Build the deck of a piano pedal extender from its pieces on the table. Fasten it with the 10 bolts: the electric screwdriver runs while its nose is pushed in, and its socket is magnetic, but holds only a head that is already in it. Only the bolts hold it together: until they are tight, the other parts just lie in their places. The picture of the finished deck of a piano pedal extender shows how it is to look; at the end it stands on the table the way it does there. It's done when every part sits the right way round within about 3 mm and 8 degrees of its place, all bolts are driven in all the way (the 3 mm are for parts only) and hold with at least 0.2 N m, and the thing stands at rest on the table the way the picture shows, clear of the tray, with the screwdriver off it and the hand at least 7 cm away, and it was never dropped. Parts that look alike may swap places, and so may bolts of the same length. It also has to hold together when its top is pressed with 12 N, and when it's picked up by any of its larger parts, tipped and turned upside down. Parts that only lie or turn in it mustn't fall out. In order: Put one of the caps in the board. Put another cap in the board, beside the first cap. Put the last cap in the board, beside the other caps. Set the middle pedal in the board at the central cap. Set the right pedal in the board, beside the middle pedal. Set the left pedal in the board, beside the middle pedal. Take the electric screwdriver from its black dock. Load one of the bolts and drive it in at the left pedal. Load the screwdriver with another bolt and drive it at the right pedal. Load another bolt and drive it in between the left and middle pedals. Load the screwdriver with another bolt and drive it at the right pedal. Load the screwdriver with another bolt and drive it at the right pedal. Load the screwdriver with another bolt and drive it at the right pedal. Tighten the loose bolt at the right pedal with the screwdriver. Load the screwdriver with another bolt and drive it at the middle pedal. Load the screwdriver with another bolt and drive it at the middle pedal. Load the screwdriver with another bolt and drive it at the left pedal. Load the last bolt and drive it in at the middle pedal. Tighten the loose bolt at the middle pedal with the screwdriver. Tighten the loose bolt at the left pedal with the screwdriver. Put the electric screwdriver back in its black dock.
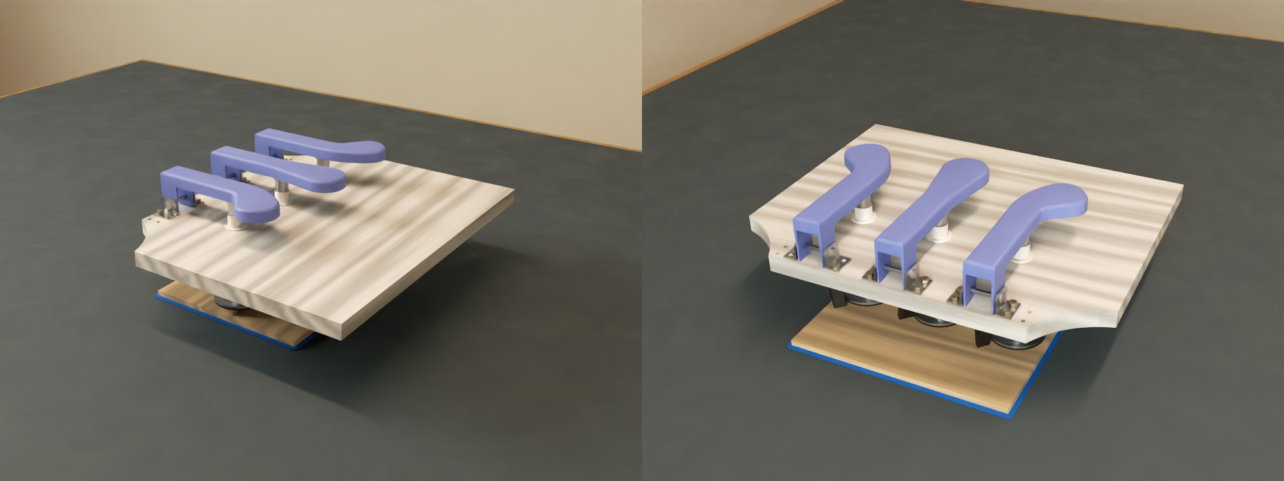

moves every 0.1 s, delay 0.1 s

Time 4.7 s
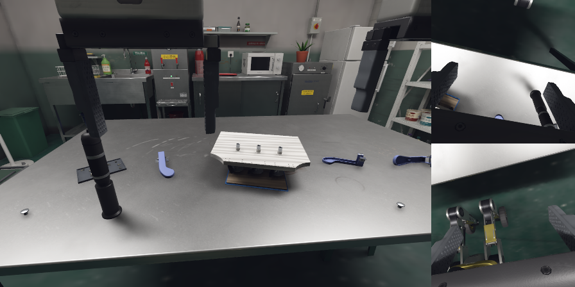C525 R564517315500600500600500508110e601484257 L484520300500600500400500491110e422498282 E495524

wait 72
E499500
E486504
E459511
E428520
E409526
E409525
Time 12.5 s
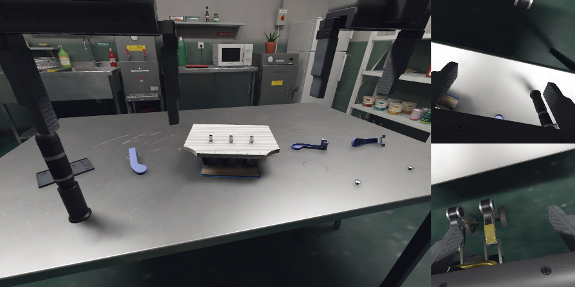C527 R547516325500600500596500526110e594483275 L471519295500600500404500473110e413497267 E485527

E432519
hold
hold
hold
hold
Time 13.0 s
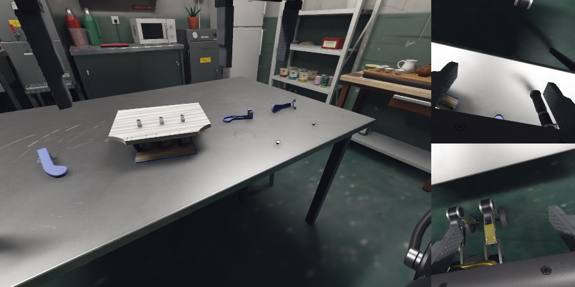C532 R517514334500600500585500553110e577481300 L452517284500600500415500447110e406495240 E468532

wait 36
R500499500 L500499500
R500494500e500494500 L500494500e500494500
R500486500e500486500 L500486500e500486500
R500479500e500478500 L500479500e500478500
R500474500e501473500 L500474500e499473500
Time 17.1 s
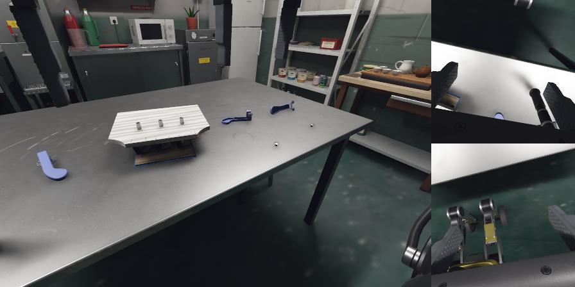C532 R517514334500600500585500553110e576482300 L452517284500600500415500447110e406496240 E468532

R500470500e501469501 L500470500e499469500
R500468500e502466501 L500468500e498467501
R500468500e503464502 L500468500e497466502
R500470500e504464504 L500470500e495467503
R500474500e506466505 L500474500e494469504
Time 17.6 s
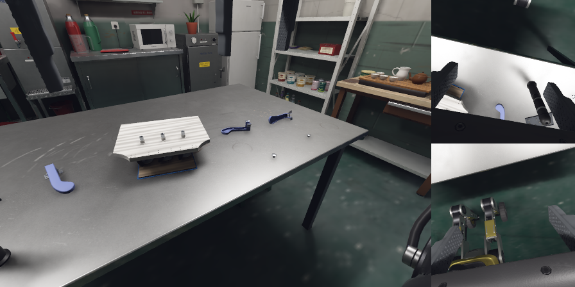C532 R517510334500600500585500553110e575481298 L452513284500600500415500447110e407494239 E468532

R500480500e507470506 L500480500e493474504
R500487500e507477506 L500487500e492481504
Re506486506 Le493490504
hold
hold
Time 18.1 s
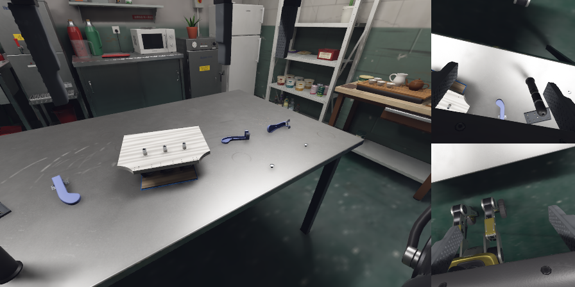C532 R517514334500600500585500553110e576482299 L452517284500600500415500447110e406495240 E468532

hold
hold
hold
B500500499
R502499500500501500500 L502500502500501500500 B500500490
R509499499500502500500 L506500505500502500500 B500500475
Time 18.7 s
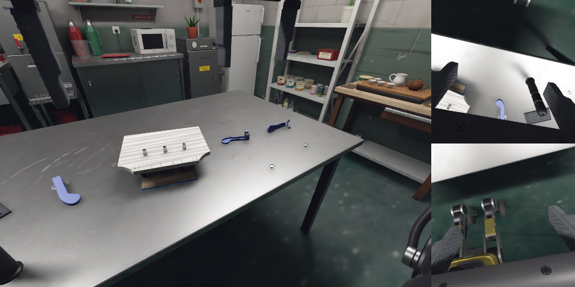C532 R517514334500600500585500553110e576481300 L452517284500600500415500447110e406495240 E468532

R520500498500504500500 L512500509500504500500 B500500459
R526500497500506500500 L516500511500506500500 B500500446
R526500496500507500500 L516500510500507500500 B500500436
R521500496500506500500 L513500508500506500500 B500500431
R515500497500504500500 L509499506500504500500 B500500430
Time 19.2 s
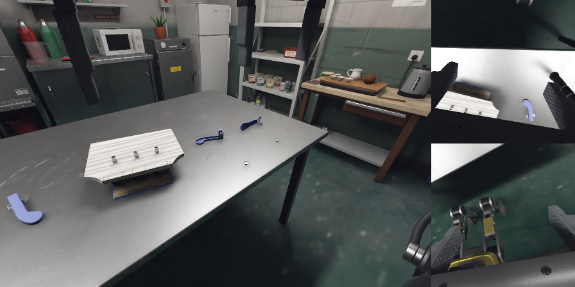C532 R526514333500600500589500546110e584484297 L458517288500600500411500454110e410495245 E468532

R507499498 L504499503 B500500435
R499499500500499500500 L499500499500499500500 B500500443
R490500501500497500500 L494500496501497500500 B500500455
R482500503500496499500 L489500493501496500500 B500500470
R476500504500495499500 L485500491500495500500 B501500486
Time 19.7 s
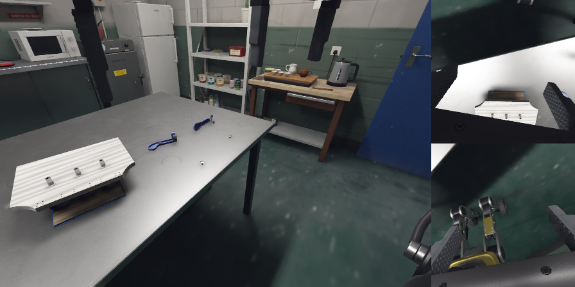C532 R528514333500600500590500544110e586486297 L459517289500600500411500455110e412495246 E468532

R475500504500494500500 L484500489499494500500 B507500491
R483500502 L489500493500496500500 B519500483
R499500501 L499501501500500500500 B534499469
R512501501500503500500 L507501508499503500500 B547498457
R518501499500505500500 L511501510499504500500 B556497448
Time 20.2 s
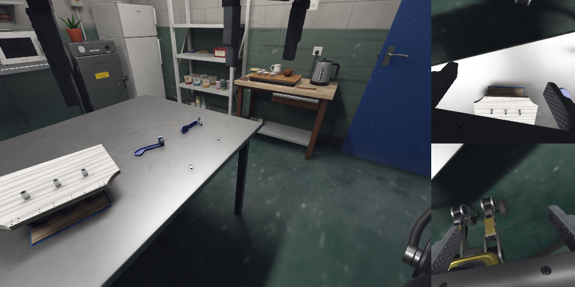C532 R520514334500600500586500550110e579482299 L454517286500600501414500450110e407495243 E468532

R516501497499505500500 L510500508500504500500 B560497444
R511500498 L507500505500503500500 B560497444
R505500499500501500500 L503500502500502500500 B556497447
R500499500 L499500499500500500500 B548498455
R494499501500498500500 L496499496501498500500 B536499466
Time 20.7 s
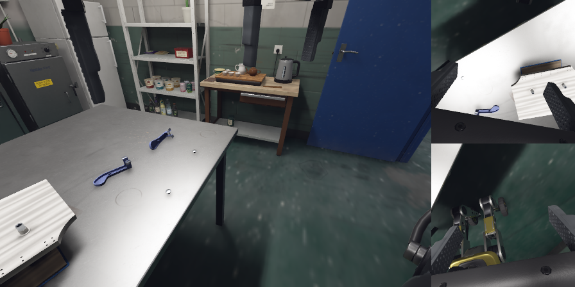C532 R527514332500600500589500545110e585485297 L458517289500600500411500455110e411495245 E468532

R487499501500496500500 L492499493501496500500 B522500479
R481499502501495500500 L490499490500495500500e490498489 B508500493
R477499502501494500500 L488499488500494500500 B502500508
R475500502500493500500 L486499487500494500500 B505500522
R473501503500493500500 L484500488500494500500 B511500535
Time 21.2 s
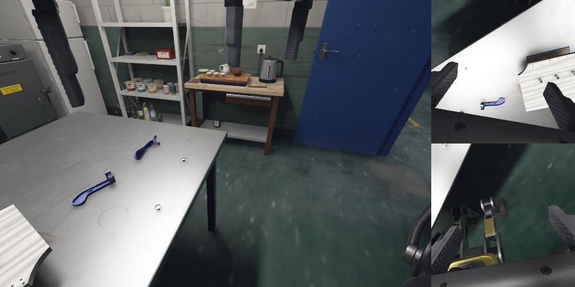C532 R519514334500600500586500551110e578482299 L454517285500600500414500449110e407495242 E468532

R473501504500494500500 L484502490500493500500 B516500547
R476500501500495500500 L487501489500494500500e490500485 B519501558
R479499500500495500500 L489499489500495500500 B521501566
R481500500500495500500 L490499490500495500500 B523502572
R485500500500496500500 L493500493500496500500 B524502575
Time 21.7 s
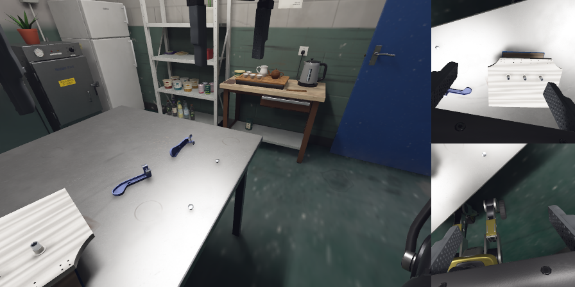C532 R506514335500600500580500560110e567479302 L447517279500600500420500439110e401495234 E468532

R490500500500498500500 L495500495 B525502577
R495500500 L497500497499499500500 B524501576
B523501572
R504500500 L502500501500500500500 B521501566
R508500499500501500500 L504500503500502500500 B518501557
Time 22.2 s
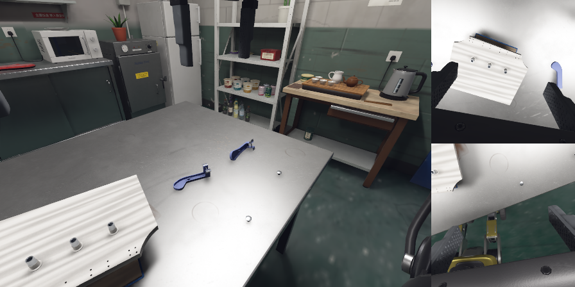C532 R502514335500600500578500563110e563478302 L444517277500600500423500436110e399496232 E468532

R512500499500503500500 L506500506500503500500 B515501547
R517499499501504500500 L509500508500504500500 B511501535
R520500500501505500500 L510499509500505500500 B507500523
R522500499500506501500 L512499510500506500500
R523500499500506501500 L513500511500505500500
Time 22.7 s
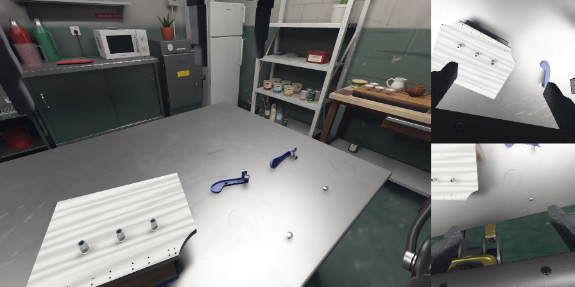C532 R509514335501600501581499559110e570479301 L448517280500600500419500441110e402495236 E468532

R520500499500505500500 L512500509500505500500
R511500499 L506500505
R504500499 L501500502
L500500501
hold
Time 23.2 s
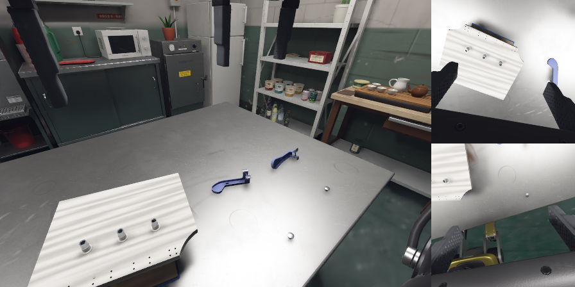C532 R516514334500600500585500553110e576481300 L452517284500600499416500446110e406495240 E468532

hold
hold
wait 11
E506503
E526517
E558537
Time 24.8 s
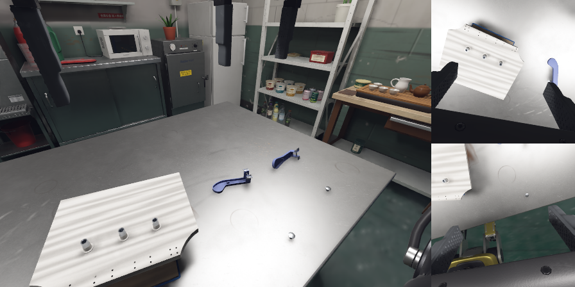C533 R518514334500600500585500552110e577481299 L453516285500600500415500447110e406495241 E469532

E590559
E612573
E617576
E603567
E573547
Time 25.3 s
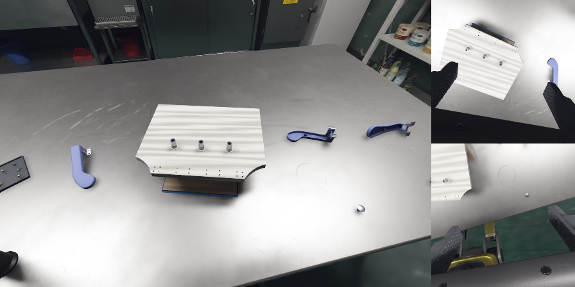C551 R566507317500600500600500506110e602474258 L486510304500600500400500494110e424488288 E497551

hold
hold
hold
hold
hold
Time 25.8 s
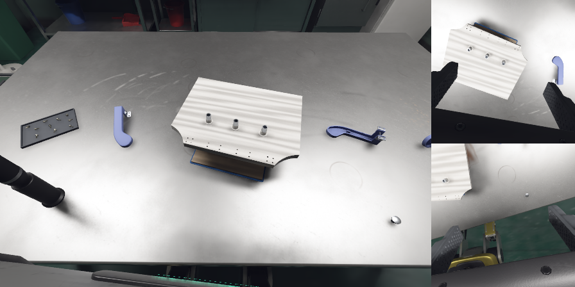C554 R579506306500600500600500490110e605473242 L497510307503600500401503513110e432489300 E506554

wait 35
R501501500
R503504499500501500500
R507510498499503500500
R513517497498505500500e513512500
R517524496497506500500e518519501
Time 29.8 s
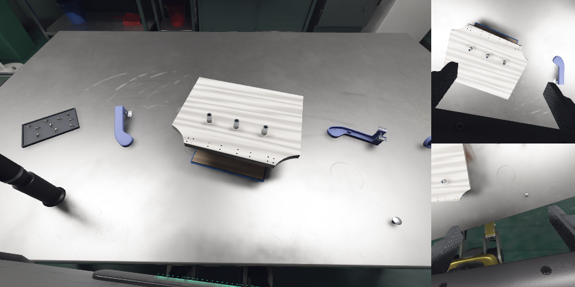C554 R581508306500600500599499488110e606474241 L497510307504600500401504513110e432489301 E506554

R521531494497508499500e522524499
R523537492497509499500e524528497
R524542490496510499500e526533495
R523547487497511499500e526538493
R522551484497512499500e525543489
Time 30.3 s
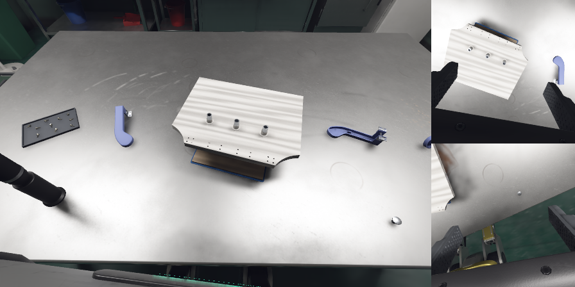C554 R591525302501600494597497474110e618487241 L497510307504600500401504513110e432489301 E506554

R519553482498513499500e523546486
R515553481499514499500e520548484
R511551479500514498500
R508549478501514498500e512550478
R504546478502514499500
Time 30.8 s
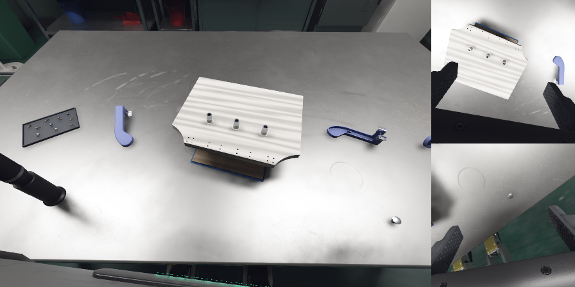C554 R600552293501600491588494452110e629511233 L497510307504600500401504513110e432489301 E506554

R501542478502514500500
R498536479503513500500
R496531481503512499500
R495526483503511499500e495530478
R495521486503510500500
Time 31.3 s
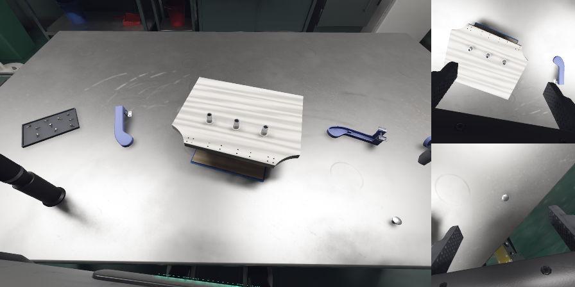C554 R601573282500600495574496433110e630534221 L497510307504600500401504513110e432489301 E506554

R495516488503509500500
R496511492502507500500
R497507495501504500500
hold
hold
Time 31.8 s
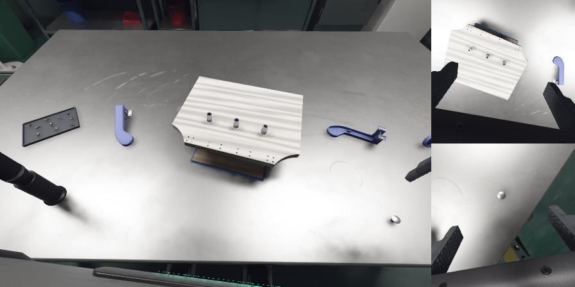C554 R598581276500600499564499423110e628544213 L497510307504600500401504513110e432489301 E506554

hold
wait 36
R500501500500500500460 L500495496499495504460
R501508501500500500460 L494499499499491504460e500492493
R501516501500500500460e499501496 L485503504499485504460e488489488
R500527501500501500470 L472509510499478504469e474487482
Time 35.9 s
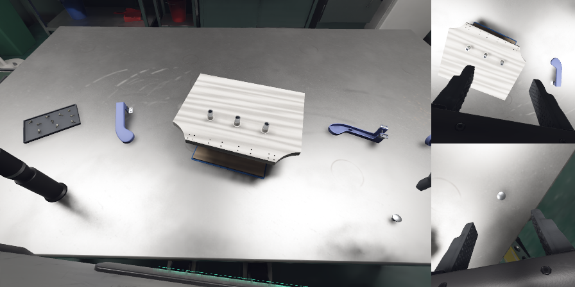C555 R599582276500600499563499422057e627544212 L496511308503600500400503509061e431488301 E507555

R500535500 L460515515499473503500e464493483
R500540499501500500500 L454522519499471502500
R500538499 L453525521499470501500
R500530499 L453527520499469501500e462517489
R500519500 L453527518500469501500
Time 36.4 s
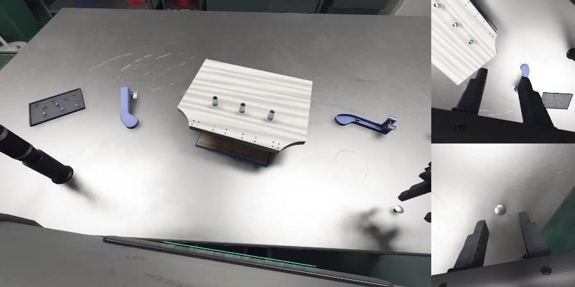C558 R600600274500600500561500421040e626544206 L477520318500600499408500462040e414488297 E508558

R500509500 L453526515500469501500
R500503500 L452527513500469500500
L452528512500468500500
L452528511500468501500e471520479
L453528511500468501500
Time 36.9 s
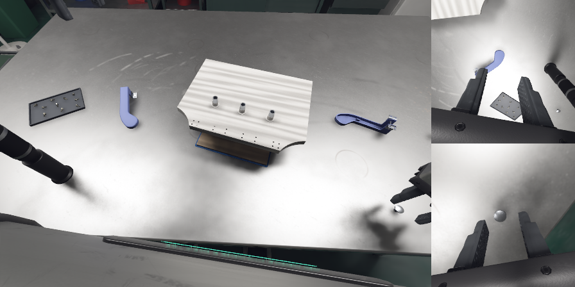C558 R600604274500600500561500421040e626544206 L451535325501600499444500417040e395499288 E508558

L454528510501467501500
L453529507500466500500
L452529504500466500500
L452529501500465501500
L452530498500465501500
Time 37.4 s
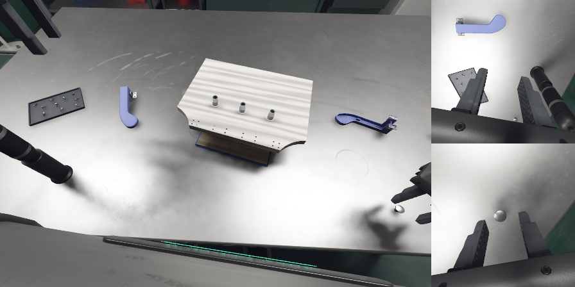C558 R600603274500600500561500421040e626544206 L426550329501600499503499400040e382510276 E508558

L453530496500465501500
L453530494500465501500
L455530492501464501500
L455531490501464500500
L455531488500464500500
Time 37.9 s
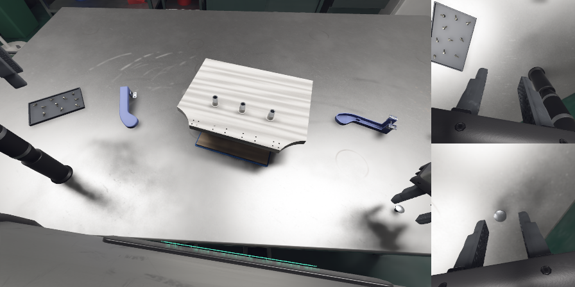C558 R600603274500600500561500421040e626544206 L401566326500600500564500424040e375522262 E508558

L455530486500464500500
L456530485500464501500
L458531483500464501500e498515475
Re501496501 L460531480500464500500
L461530477500464500500e501515474
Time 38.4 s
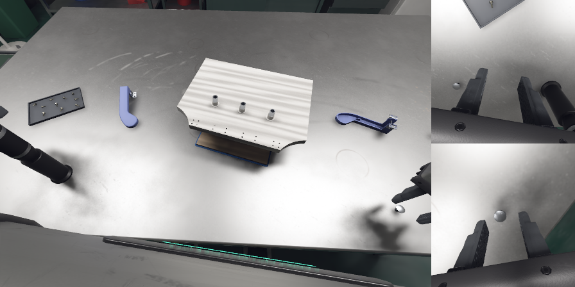C558 R600603274500600500561500421040e626544206 L377582318500600500598500480040e372530247 E508558

Re500497500 L461529474500464501500
L463529474500465501500
L464528473500466500500
L468525475500469500500
L475520480500477501500
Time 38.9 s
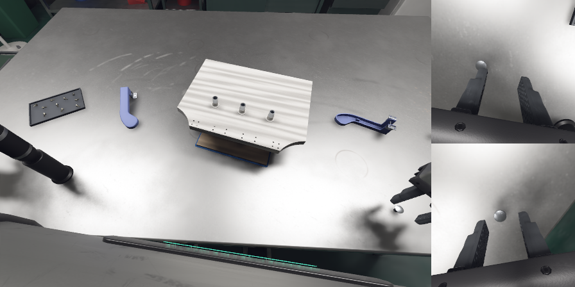C558 R600604274500600500561500421040e626544206 L357598304501600500590499544040e373538235 E508558

L482514487500485501500
L491507494500492500500
L497502498
hold
hold
hold
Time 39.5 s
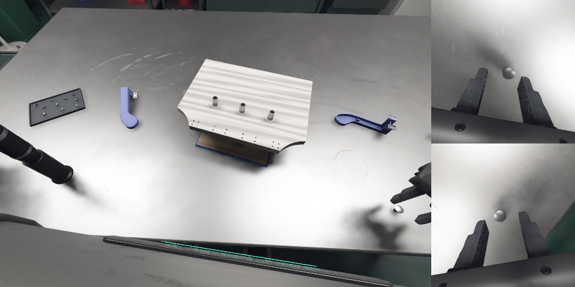C558 R600604274500600500561500421040e626544206 L351604299500600500579500561040e374539231 E508558

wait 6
R500501500
R500503501
R499505502
R499505503
R499505502
R500505500
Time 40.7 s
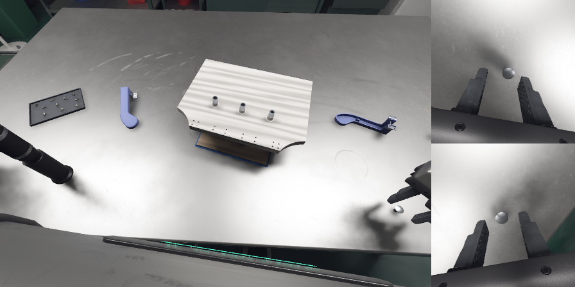C558 R600606274500600500561500420040e626543207 L351603299500600500579500561040e374539231 E508558

R500505500
R500505500
R500504500
R500505500
R500505500
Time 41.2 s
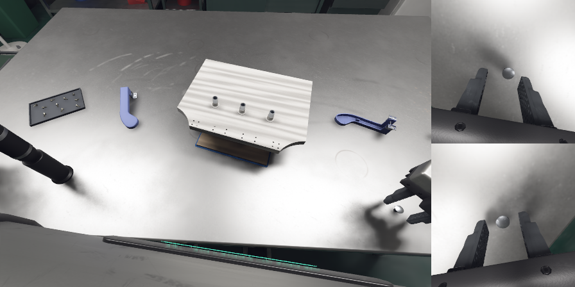C558 R600608274500600500561500421040e627543208 L351603299500600500579500561040e374539231 E508558

R500505501
R500505500
R500506500
R500506499
R500500500
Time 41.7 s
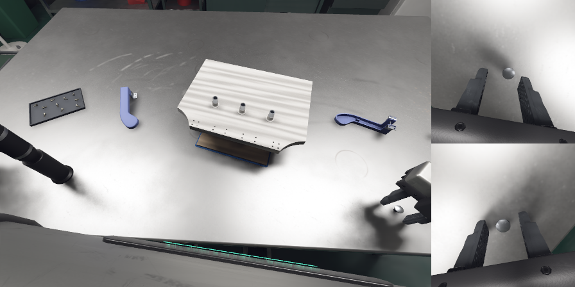C558 R600610275500600500561500421040e627542209 L351604299500600500579500561040e374539231 E508558

hold
hold
hold
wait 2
R500500499
R500501499
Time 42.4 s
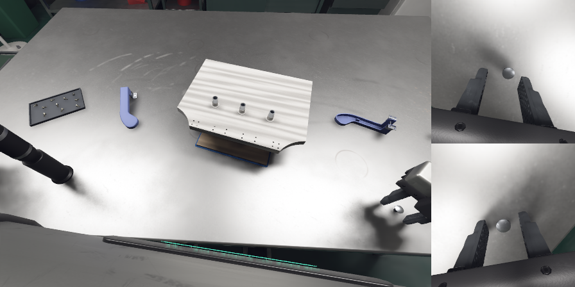C558 R600610275500600500561500421040e627542209 L351603299500600500579500561040e374539231 E508558

R500502499500500500494
hold
hold
hold
hold
R500502500499500501494
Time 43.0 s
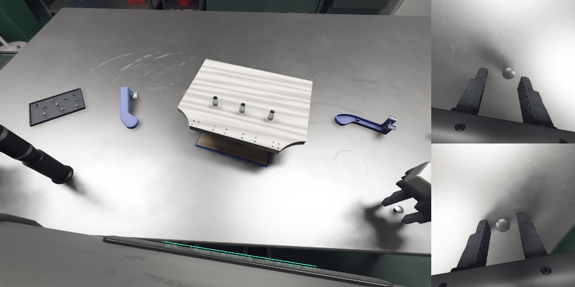C558 R600610274500600500561500421034e627542209 L351604299500600500579500561040e374539231 E508558

hold
R500502500500500500494
hold
R500502499500500500494
hold
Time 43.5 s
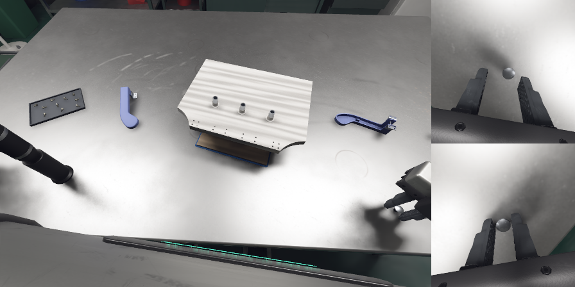C558 R600610275500600500561500421022e627542209 L351604299500600500579500561040e374539231 E508558

R500502499500500500494
hold
R500502500500500500494
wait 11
R500497500
R500489500
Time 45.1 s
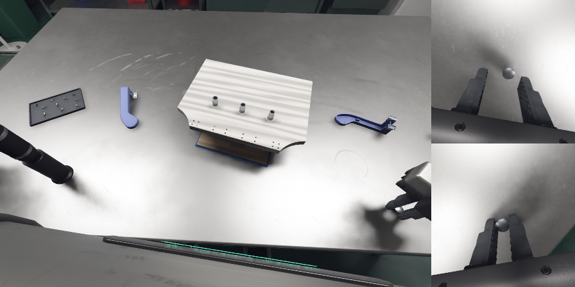C558 R600610274500600500561500421016e627542209 L351604299500600500579500561040e374539231 E508558

R496481503500502503500
R488479507501504509500
R477481514503508516500
R466484522505512522500
R459485527506515527500
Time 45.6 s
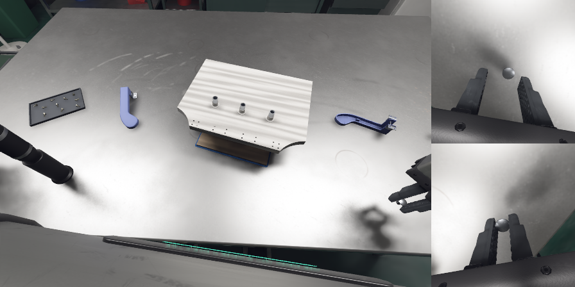C558 R594602277488599502555509417016e626544208 L351603299500600500579500561040e374539231 E508558

R455483530507516530500
R455480532507517532500e498511505
R456478535506517533500
R460476536505518533500
R465473537503518533500
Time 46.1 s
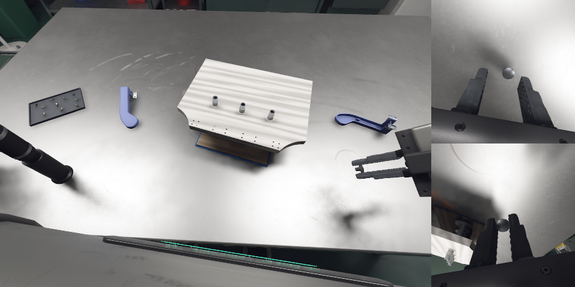C558 R572592293442579522516537409016e626548212 L351603299500600500579500561040e374539231 E508558

R470470537502517533500e485538508
R474468537501517533500
R478466536499517533500
R483463536497516533500
R487462537496516533500
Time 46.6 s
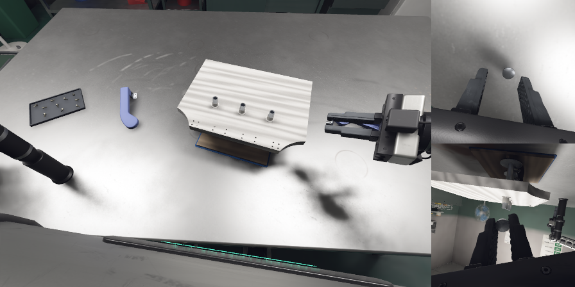C558 R556576313419535546464532412016e619566218 L351604299500600500579500561040e374539231 E508558

R490463538494515533500
R492465538492514532500
R492468538490514532500
R493472537487513532500
R495476537485511532500
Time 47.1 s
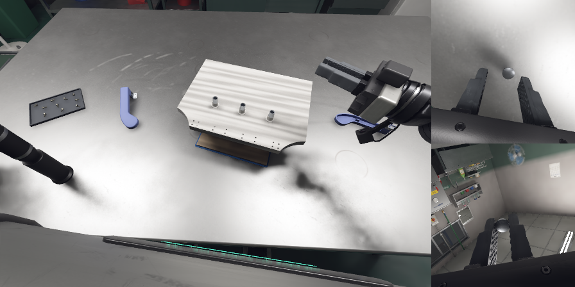C558 R550557333425495566434490425016e610578229 L351604299500600500579500561040e374539231 E508558

R497482534485509528500
R496489528486507523500
R494492523487505519500
R493494521487504518500
R493497520485504517500e520453531
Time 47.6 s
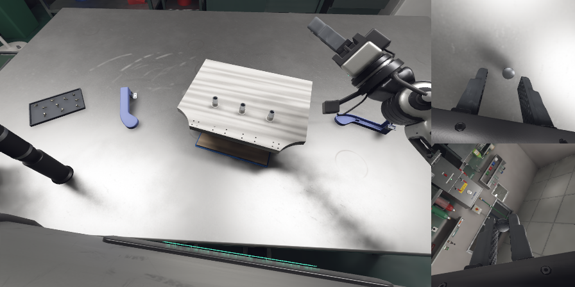C558 R547548349442482580441442444016e614570243 L351604299500600500579500561040e374539231 E508558

R493501519484504516500
R489504518482504515500
R480507520477503517500
R471512521472502518500
R465518518468501517500
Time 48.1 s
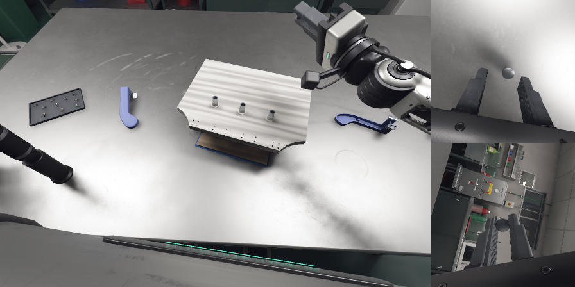C558 R541548360452493588461412472016e618552260 L351603299500600500579500561040e374539231 E508558

R463521512466500514500
R462524504465500510500
R462526495464500505500
R464527486463500500500
R468526478463500497500e472458525
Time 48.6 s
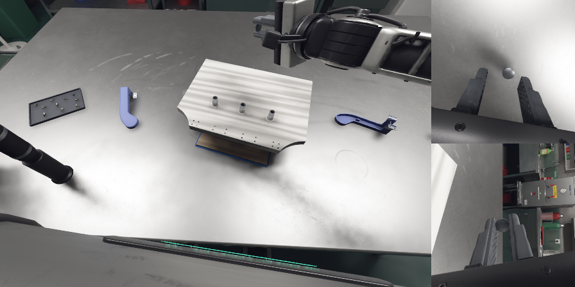C558 R522560364452535580482406530016e608533280 L351603299500600500579500561040e374539231 E508558

R475524471464502493500 Le500500500
R482521465465503489500
R492517460466503485500e471474514
R500509457468504483500
R508507455470505480500
